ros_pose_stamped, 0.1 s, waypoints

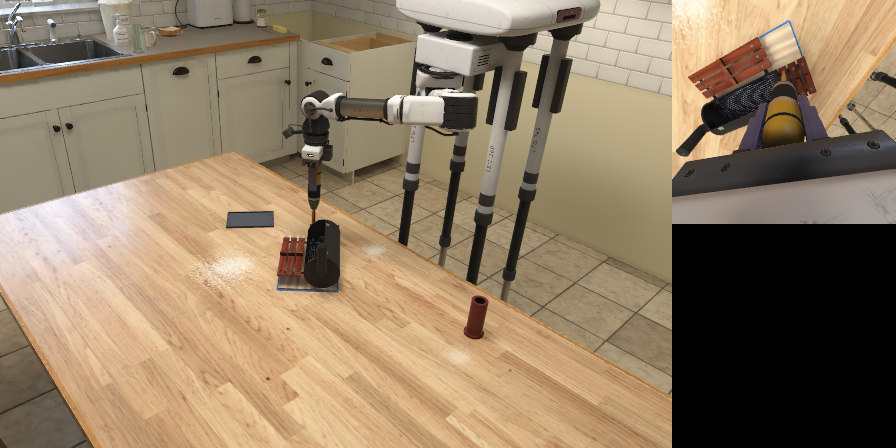R 648 -73 209, 0 -1 -100, -82 -58 1, 36. Base. Camera 1571 998 891, -60 -63 -50, -74 67 4
pose: {position: {x: 0.6483, y: -0.0725, z: 0.2091}, orientation: {x: 0.888, y: -0.460, z: 0.000, w: 0.003}}
gripper: {position: 0.0357}
base: {forward: 0.0000, left: 0.0000, turn_left: 0.000}

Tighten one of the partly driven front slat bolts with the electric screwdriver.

pose: {position: {x: 0.6472, y: -0.0722, z: 0.2071}, orientation: {x: 0.886, y: -0.463, z: 0.000, w: 0.000}}
gripper: {position: 0.0000}
base: {forward: 0.0000, left: 0.0006, turn_left: 0.000}
